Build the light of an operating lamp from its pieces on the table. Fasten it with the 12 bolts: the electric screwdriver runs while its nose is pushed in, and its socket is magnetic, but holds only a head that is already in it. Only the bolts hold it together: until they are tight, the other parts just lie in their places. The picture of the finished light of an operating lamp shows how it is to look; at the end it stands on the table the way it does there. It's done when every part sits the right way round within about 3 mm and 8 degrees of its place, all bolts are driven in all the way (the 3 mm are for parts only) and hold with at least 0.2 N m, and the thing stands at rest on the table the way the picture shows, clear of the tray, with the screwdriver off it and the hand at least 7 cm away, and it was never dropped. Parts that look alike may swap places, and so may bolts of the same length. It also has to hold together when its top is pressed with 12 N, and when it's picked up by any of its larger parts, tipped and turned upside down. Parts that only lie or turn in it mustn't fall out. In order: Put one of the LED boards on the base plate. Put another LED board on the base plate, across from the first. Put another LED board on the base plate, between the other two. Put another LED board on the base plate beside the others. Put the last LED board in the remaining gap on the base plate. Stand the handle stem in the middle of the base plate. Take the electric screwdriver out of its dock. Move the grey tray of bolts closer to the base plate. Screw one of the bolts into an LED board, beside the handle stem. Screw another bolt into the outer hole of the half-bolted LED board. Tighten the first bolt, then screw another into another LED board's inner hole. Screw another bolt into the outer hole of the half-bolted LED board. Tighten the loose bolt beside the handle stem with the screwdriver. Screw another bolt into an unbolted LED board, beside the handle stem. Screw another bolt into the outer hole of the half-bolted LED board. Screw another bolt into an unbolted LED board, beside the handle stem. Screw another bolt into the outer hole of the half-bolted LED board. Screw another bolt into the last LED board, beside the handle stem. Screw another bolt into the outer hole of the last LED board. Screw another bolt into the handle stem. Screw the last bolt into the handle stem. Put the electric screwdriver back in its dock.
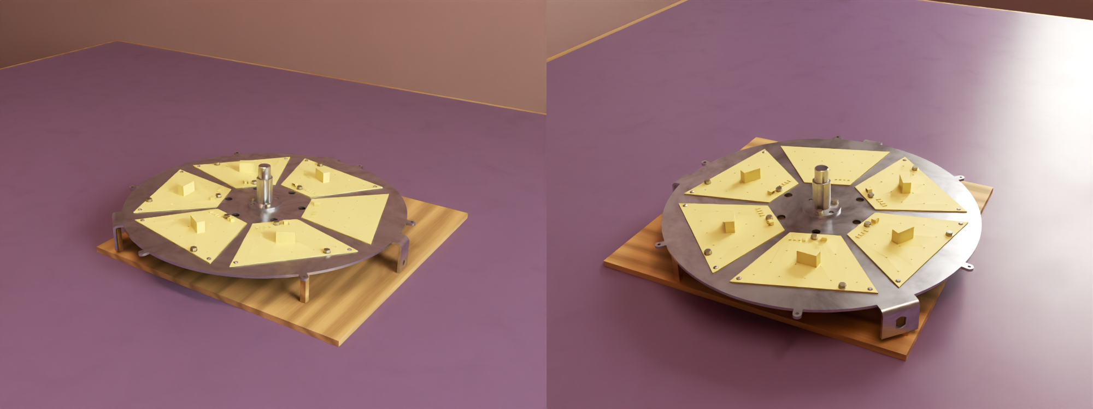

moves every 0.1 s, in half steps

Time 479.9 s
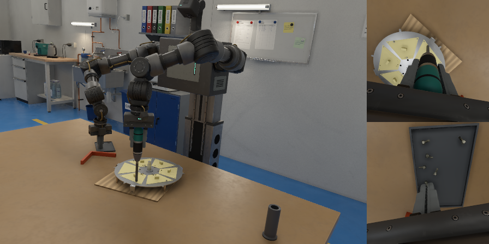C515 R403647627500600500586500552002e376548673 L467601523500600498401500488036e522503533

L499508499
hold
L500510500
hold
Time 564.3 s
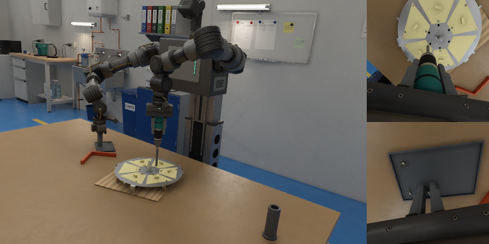C515 R400647637500600500545500411010e377556689 L483599562500600500401500487036e527499531

L496498501
L496498498
L500498497
L503498497
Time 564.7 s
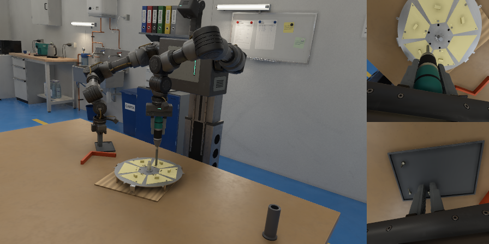C515 R400647637500600500545500411010e377556689 L483599562500600500401500487036e526499532

hold
L501498501
L501498501499500501500
hold
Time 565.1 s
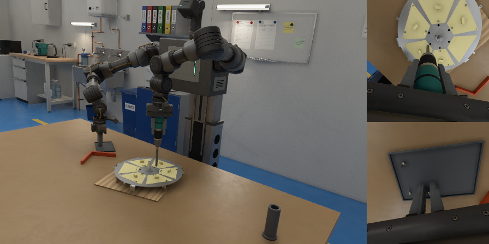C515 R400647637500600500545500411010e377556689 L483599562500600500401499487036e527499531

L500498500
hold
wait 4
L500500500
R500502500500500500490 L500502500
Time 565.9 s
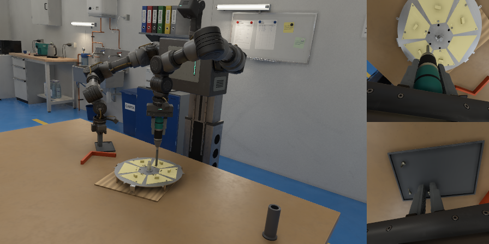C515 R400647637500600500545500411010e377556689 L483599562499600500401499487036e527500531

L500506500
L500506500
L500510500
L499510499
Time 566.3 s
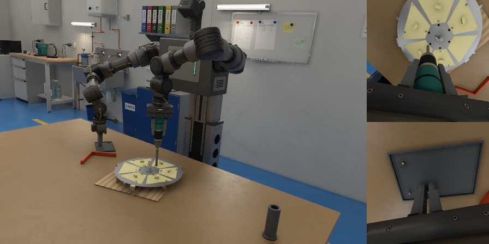C515 R400647637500600500545500411006e377556689 L484600562499600499401499487036e527500531

L499510499
R501498501 L500510500
R503488503
R507480502
